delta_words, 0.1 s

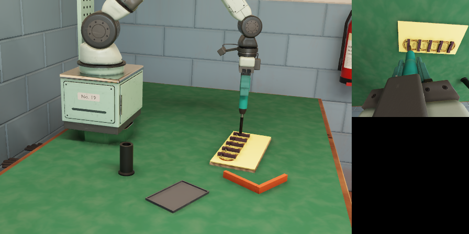R 252 366 1469, 1 100 0, -12 0 -99, 34. Camera 552, 1 31 95, 100 -4 0

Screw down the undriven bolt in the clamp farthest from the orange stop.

R left 1 up 1 close 34
